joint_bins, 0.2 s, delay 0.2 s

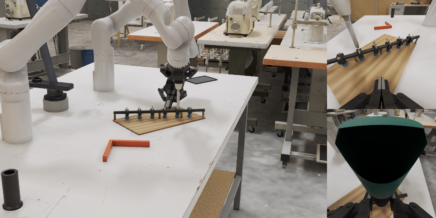R joints 38 49 39 90 -79 85 -46, 504 38 930, -19 74 -65, 97 26 0, 30. L joints 1 57 14 119 97 -67 -3, 436 138 789, 1 -82 -58, -100 -1 -1, 0. Camera 946 -1486 1326, -30 90 -31, 95 32 1

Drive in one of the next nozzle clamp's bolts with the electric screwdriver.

128 128 128 128 128 128 128 1 128 128 128 128 128 128 128 0
